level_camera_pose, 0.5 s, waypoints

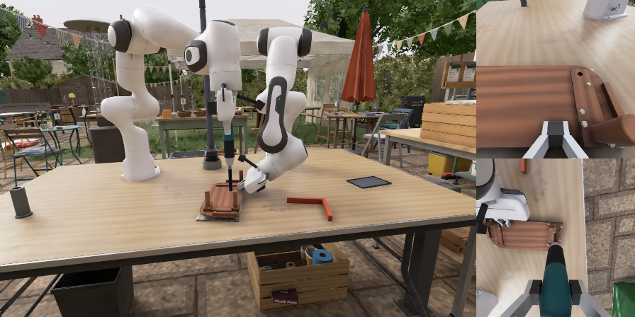R -32 97 724, 1 100 0, -3 0 -100, 31. L 0 346 916, -85 52 8, 10 1 99, 0. Camera 380, -1 25 97, 100 3 0
R492524431501600500497500400031 L500586479415552508510501599000

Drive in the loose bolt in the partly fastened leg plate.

R498522438501600500508500400022 L500588479416553509511500599000
